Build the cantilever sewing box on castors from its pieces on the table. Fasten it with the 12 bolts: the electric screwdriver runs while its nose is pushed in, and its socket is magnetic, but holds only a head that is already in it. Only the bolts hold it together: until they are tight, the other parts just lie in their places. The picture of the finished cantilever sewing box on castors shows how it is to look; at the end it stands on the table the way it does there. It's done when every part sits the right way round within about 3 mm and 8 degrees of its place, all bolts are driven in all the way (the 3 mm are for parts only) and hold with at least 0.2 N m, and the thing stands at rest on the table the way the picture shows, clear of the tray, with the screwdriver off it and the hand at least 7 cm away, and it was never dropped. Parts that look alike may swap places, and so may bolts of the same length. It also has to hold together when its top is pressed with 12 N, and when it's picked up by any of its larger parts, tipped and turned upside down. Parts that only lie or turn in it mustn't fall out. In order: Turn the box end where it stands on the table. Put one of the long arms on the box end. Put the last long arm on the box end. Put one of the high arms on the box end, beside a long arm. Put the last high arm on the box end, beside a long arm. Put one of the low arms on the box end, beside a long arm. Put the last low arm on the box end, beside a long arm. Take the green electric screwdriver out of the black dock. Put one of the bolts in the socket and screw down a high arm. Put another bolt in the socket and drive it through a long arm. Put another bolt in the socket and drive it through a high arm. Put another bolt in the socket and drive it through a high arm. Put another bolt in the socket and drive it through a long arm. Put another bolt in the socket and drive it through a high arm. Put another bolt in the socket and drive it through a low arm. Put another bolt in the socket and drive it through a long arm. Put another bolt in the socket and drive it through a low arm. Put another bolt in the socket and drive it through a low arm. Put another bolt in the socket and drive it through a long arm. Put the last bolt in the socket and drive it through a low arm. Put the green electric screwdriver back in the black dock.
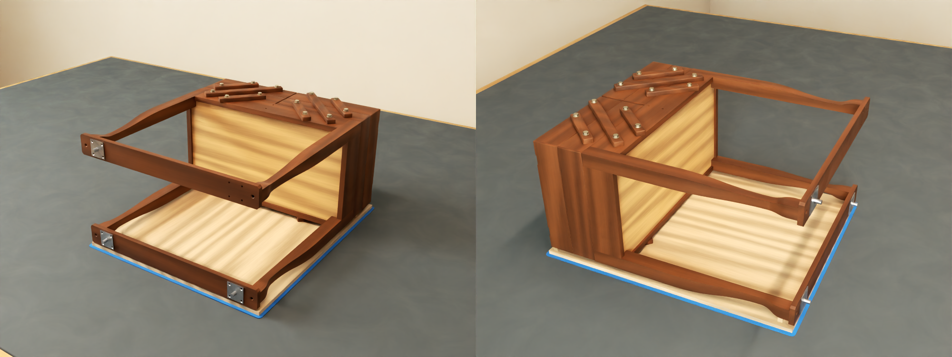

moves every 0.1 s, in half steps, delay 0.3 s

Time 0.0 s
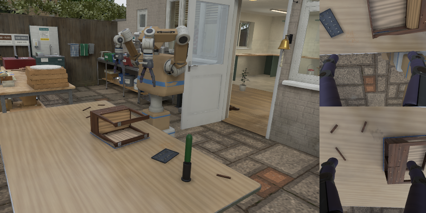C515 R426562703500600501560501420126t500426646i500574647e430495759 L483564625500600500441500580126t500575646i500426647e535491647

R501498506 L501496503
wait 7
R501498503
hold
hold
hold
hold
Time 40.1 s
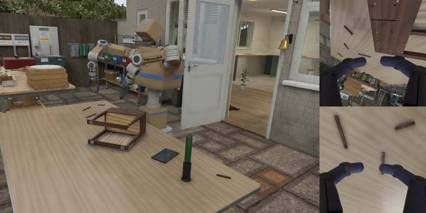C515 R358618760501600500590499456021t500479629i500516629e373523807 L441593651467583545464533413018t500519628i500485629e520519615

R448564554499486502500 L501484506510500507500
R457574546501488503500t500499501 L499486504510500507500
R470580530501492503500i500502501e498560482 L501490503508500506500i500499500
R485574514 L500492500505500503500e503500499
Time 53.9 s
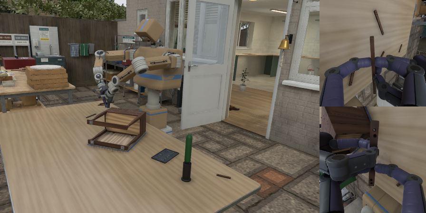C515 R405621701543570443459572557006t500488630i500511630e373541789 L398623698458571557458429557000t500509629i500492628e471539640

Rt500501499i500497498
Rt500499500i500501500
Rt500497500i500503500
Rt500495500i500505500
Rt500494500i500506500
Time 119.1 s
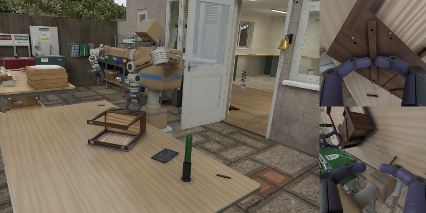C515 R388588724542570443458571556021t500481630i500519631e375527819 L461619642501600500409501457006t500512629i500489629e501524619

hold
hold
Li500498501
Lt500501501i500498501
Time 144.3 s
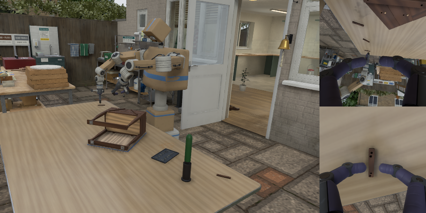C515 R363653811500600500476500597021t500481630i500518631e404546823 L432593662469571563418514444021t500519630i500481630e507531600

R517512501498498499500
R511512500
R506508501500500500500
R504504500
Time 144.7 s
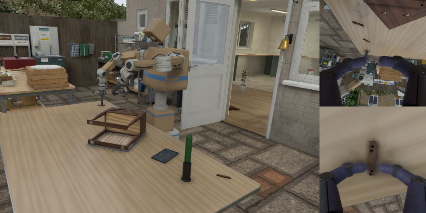C515 R367657811500600500476500597021t500481630i500518631e405547825 L432592662469571563418514444021t500519630i500481630e507531600

R503502499
hold
hold
hold
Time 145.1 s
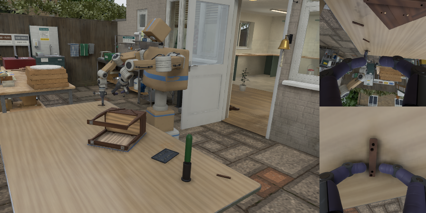C515 R367659811500600499476501597021t500481630i500518631e405548824 L432592662469571563418514444021t500519630i500481630e507531600

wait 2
Ri500501500
Rt500502500i500499500
Rt500504499i500495498
Rt500505498i500492497
R504496502
Rt500503499
Rt500503500i500497500
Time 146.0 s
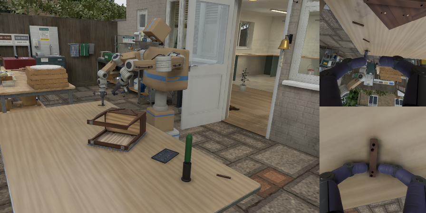C515 R367659811500600499476501597013t500485629i500514629e405548824 L432593662469571563418514444021t500519630i500481630e507531600

R503496499i500499501
hold
Rt500502500i500498500
Ri500497500
hold
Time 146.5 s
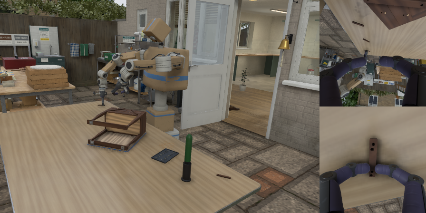C515 R367659811500600499476501597007t500488629i500511628e405548825 L432592662469571563418514444021t500519630i500481630e507531600

Rt500502499i500497499
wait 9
L501498503501498498500
R503494499 L499500506502496496500
R503490499 L498504510502492495500
R503488499t500502500i500496499 L493508515506488492500
R503484499498500499500t500503499i500496498 L491508520508486488500
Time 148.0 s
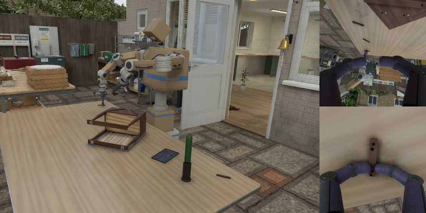C515 R367659811500600499476501597007t500488629i500511629e405548825 L432593663469571563419515443021t500519630i500481630e507532601

R502476501t500504499i500495498 L489510524507482484500
R502466495496498498500t500504498i500494497 L487510525507480484500
R507458485495498498500t500504498 L487512523509480484500
R516460470493498497500 L489512524509482484500
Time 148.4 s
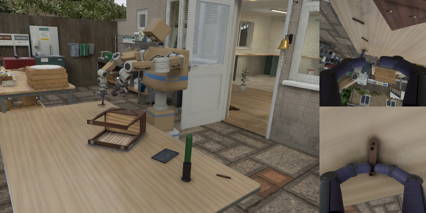C515 R367656811500600498476502597005t500489629i500510629e405546826 L430595666469571563427525436021t500519630i500481630e503534602

R525466450491496496500 L488510525507480484500
R531476437488496492500 L487510525507480484500
R536478426486496492500 L487510525509480484500
R539478419484496493500 L489510524509482484500
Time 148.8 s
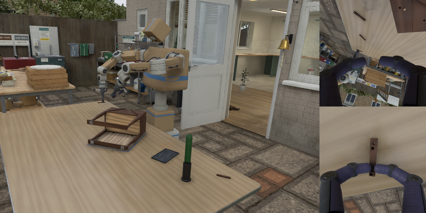C515 R370649805502600493474507596005t500489630i500510629e406542829 L426598672469571563440537429021t500519630i500481630e498536604

R539476419484496493500 L489510524509482484500
R540474417484496493500 L487510525507480484500
R540476417484494493500 L487510525507480484500
R539478419484494493500 L489510524509480484500
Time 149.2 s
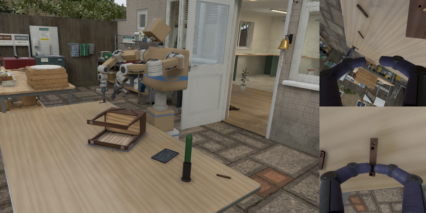C515 R377645789508598483472518594005t500489630i500510629e406541829 L423600677469571563455548424021t500519630i500481630e494539607

R539480419484496493500e489498480 L487512523509480484500
R539478419484496493500 L487512525507482484500e477510518
R539476419483496494500i500495498 L488512525507482484500
R536476420483496494500 L488510525509480484500
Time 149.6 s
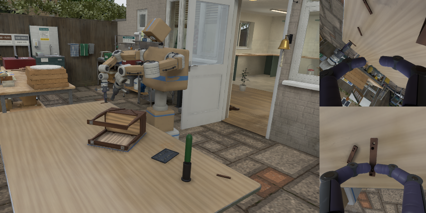C515 R385640772513595473470530590005t500489630i500510629e404540826 L420603682469571563472557423021t500519630i500481630e490543610

R536478420484494493500 L489514524509480484500
R537476418484494493500 L491518520507480484500
R538474416483496494500 L493518516507480484500
R539476419483496494500 L494514513509482484500
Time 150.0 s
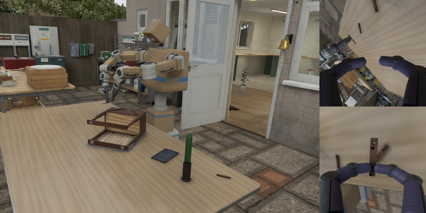C515 R392636755519591463468541585005t500489630i500510629e402541822 L417606687469571563490564424021t500519630i500481630e485545614

R538476421483496494500 L496508509509482484500
R539476419483496494500 L498504505509480484500
R537478418483496494500e492508459 L500500500507480484500
R537478414482496496500 L500500500507480484500
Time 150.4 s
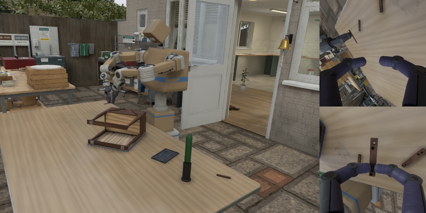C515 R400631738524585453467552579005t500489630i500510629e401543816 L415610690469571563509568428021t500519630i500481630e483549617

R538480416482498496500 L501504503509482484500
R539482419485498495500 L498516510508484488500
R536476420483496494500 L490526522503490493500
R531478431485496495500 L489530528502496496500
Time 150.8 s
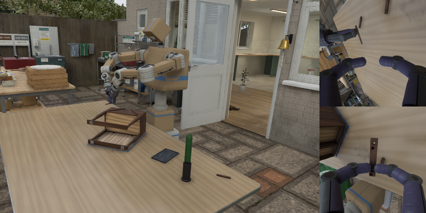C515 R408627721528578445468562571005t500489630i500510629e399546808 L414611691468571563526570434021t500519630i500481630e483550618

R527484446487498499500 L491524525
R518490466492500499500 L495514515
L499504508
R503496497
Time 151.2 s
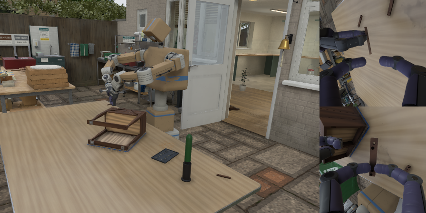C515 R414624706532571438468570564005t500489630i500510629e399549800 L412617695469571563532571437021t500519630i500481630e480554622

hold
hold
hold
hold
hold
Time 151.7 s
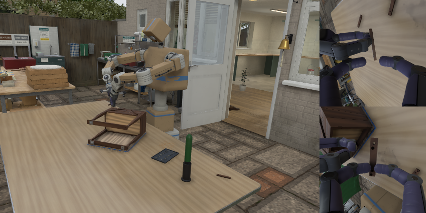C515 R415623704532570436469571563005t500489630i500510629e399550800 L411618696468571563532571437021t500519630i500481630e479554623

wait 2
L503502503
Rt500505497 L500512511
L495522520t500499499i500502499
L491528525t500497498i500505498
Ri500494497 L491528525t500495498i500508497
L494520519t500494497i500509496
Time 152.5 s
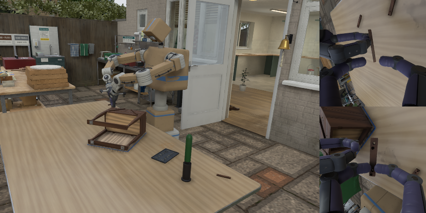C515 R415623704532570436469571563005t500489630i500510629e399550800 L410620698468571563532571437021t500519630i500482630e478556625

L497512512t500501502i500498502
hold
Rt500504497 Lt500504502i500494503
Lt500498500i500501501
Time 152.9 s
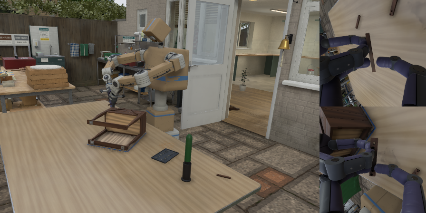C515 R415623704532570436469571563005t500489630i500510629e399550800 L408625702468571563532571437008t500514628i500489627e476559630

Lt500497499i500503499
Lt500495498i500508497
Lt500493496i500511494
Lt500495498i500508497
Lt500496498i500507497
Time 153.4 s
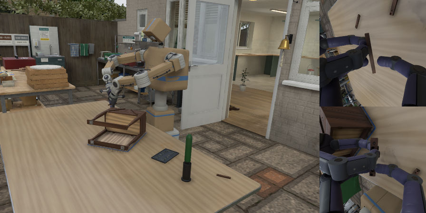C515 R415623704532570436469571563005t500489630i500510629e399550800 L408626702468571563532571437011t500514629i500486630e476559630

Rt500504498 Lt500496499i500507497
Lt500494498i500508496
Li500509496
Lt500494497
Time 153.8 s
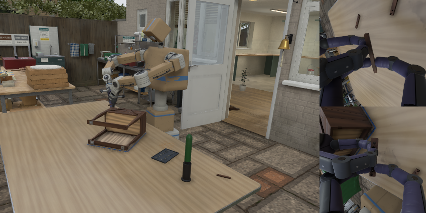C515 R415623704532570436469571563005t500489629i500510630e399550800 L408626702468571563532571437003t500511628i500492628e476559630

Ri500493496 Lt500494497i500510495
hold
hold
hold
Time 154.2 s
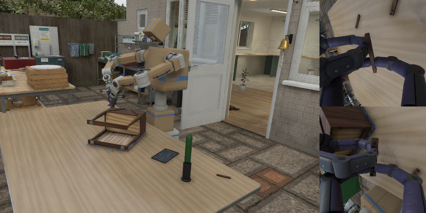C515 R415623704532570436469571563005t500490629i500511630e399550800 L408625702468571563532571437001t500510629i500492629e476559630

Lt500494497
Ri500493495
hold
Li500511494
Rt500503499i500493496
Rt500501499i500497498
Rt500499500i500501500
Rt500497500i500503500
Rt500495500i500505500
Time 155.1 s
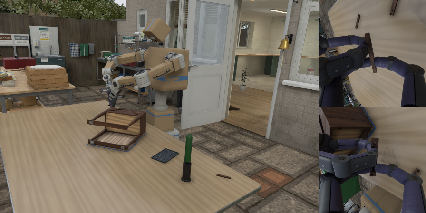C515 R415623704532570436469571563005t500490629i500511630e399550800 L408625702468571563532571437001t500509629i500492629e476559630

Rt500493500i500506500
hold
hold
Rt500499501 Lt500493497
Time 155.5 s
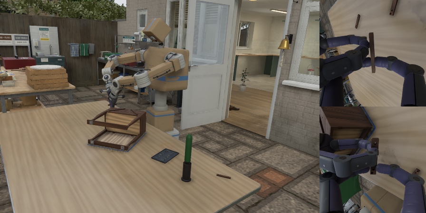C515 R415623704532570436469571563014t500485629i500515630e399550800 L408626702468571563532571437001t500509629i500492629e476559630

R502496501
R501494503
R501490507 L507504494t500494496
R500486511i500501500 L512514483497502501500
R499484513 L519516482491508505500
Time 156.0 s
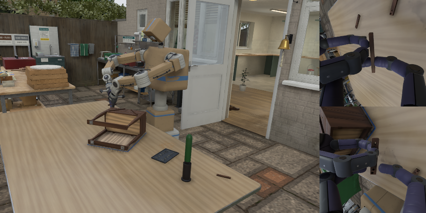C515 R415623704532570436469571563019t500482630i500517630e399550800 L408626702468571563532571437000t500509629i500492629e476559630

R496480514t500499500 L527510488485516509500
R494478517 L530504496480522511500
R494476519 L533502500475526511500
R487472518 L537502501475528513500
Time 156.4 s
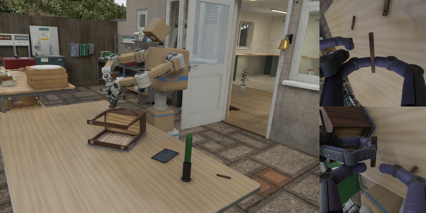C515 R414620707532570436469571563020t500481630i500518630e398548803 L412629700469573561526568432000t500509629i500492629e477559628

R490474522t500499500i500501500 L535504496475528513500
R489472524 L535508492475528511500
R490470522 L536510492476528509500
R491472520 L537512491477528507500
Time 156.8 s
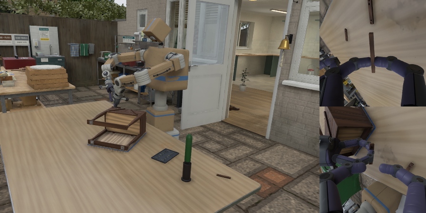C515 R411615711532570436469571563021t500481630i500519630e399545807 L418630699474581553507556418000t500509629i500492629e476555627

R492470518 L536512488477528507500
R492468518 L536510488479530508500e489478506
R491468520 L539510487480530506500
R493468521 L538510489478530505500
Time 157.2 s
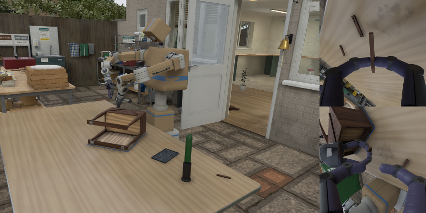C515 R409610715532570436469571563022t500480630i500519630e399541812 L425633697478587544486542410000t500509629i500492629e475552628

R491468520 L536510488479530503500
R492470518 L537510491479532503500
R492470518 L538512489480532504500
R492468518 L538512489481532502500i500511493
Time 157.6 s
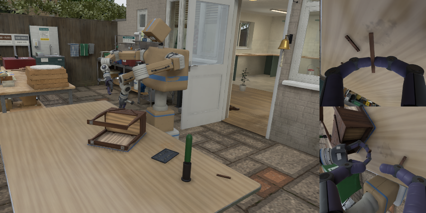C515 R407604720532570436469571563022t500480630i500519630e400538816 L433636694483592534465527410000t500509629i500492629e473548629

R492468518e504478511 L535512490480532500500
R493470516 L534512489480532500500
R493474516 L535512490482532501500
R493474516 L538512489483532499500t500494497
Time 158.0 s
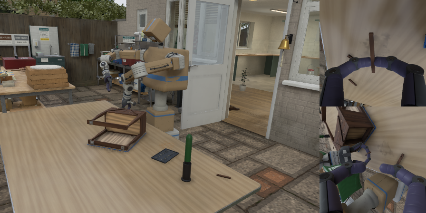C515 R404598724532570436469571563022t500480630i500519630e401534820 L440639692488596524444514418000t500509629i500492629e470545632

R493474515 L535508490481532498500
R496476514 L533510491482534496500
R497480512 L532510493485534495500
R497482507 L530510492485532495500
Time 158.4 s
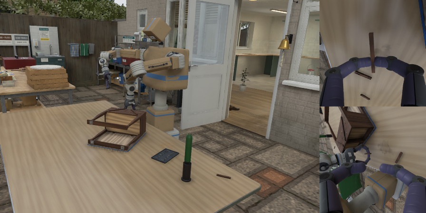C515 R402593727532570436469571563022t500480630i500519630e403531823 L447642689493599514427505432000t500509629i500492629e468544636

R498484505 L530508492485532495500
R498486504 L525520494486526496500
R500488504 L515540496492516499500
R500490504 L508546497
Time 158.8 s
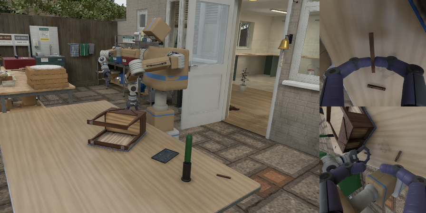C515 R401590729532570436469571563022t500480630i500519630e403530824 L453644687499600504413501451000t500509629i500492629e465543642

R501492503499500502500 L505536498
R502494501 L503520499500500500500
hold
R504496500
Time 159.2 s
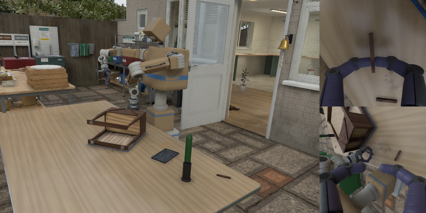C515 R400588730532570436468571563022t500480630i500519630e404529825 L455653687500600500409500458000t500509629i500492629e465549646

hold
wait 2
L503502499
L503510499
L503516499
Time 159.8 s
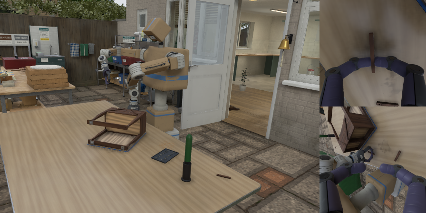C515 R400588731532570436468571562022t500480630i500519630e404529825 L455654687500600500409500458000t500509629i500492629e465550646

L501514498e498506505
L503512499
L503508499
L503504499t500497499i500506497
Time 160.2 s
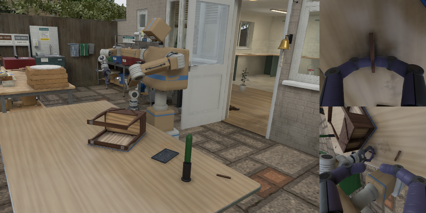C515 R400588731532570436468571562022t500480630i500519630e404529825 L455657687500600500409500458000t500509629i500492629e465552647

Lt500500499i500501500
Lt500502500i500498500
L503498499t500504500i500496500
Lt500505500i500494500
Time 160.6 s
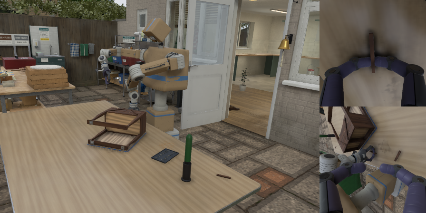C515 R400588731532570436468571562022t500480630i500519630e404530826 L455659687500600500409500458001t500510630i500492630e465553647

Lt500505500i500494500
Lt500503500i500496501
Lt500501500
L506496496t500503500i500497500
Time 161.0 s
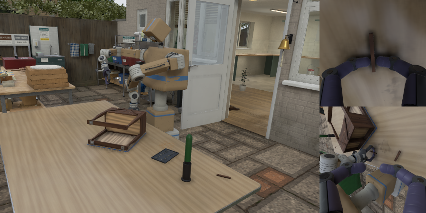C515 R400588731532570436468571562022t500480630i500519630e404530826 L455659687500600500409500458012t500515630i500486630e465553647

L510496492i500497500
L514496489
L518496489
L519496493
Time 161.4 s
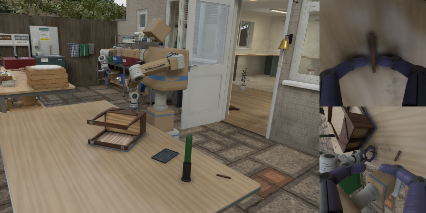C515 R400588731532570436468571562022t500480630i500519630e404530826 L455658686500600500409500458019t500518630i500483630e465552646

L513496499
L510498502
L509498504
L510494502
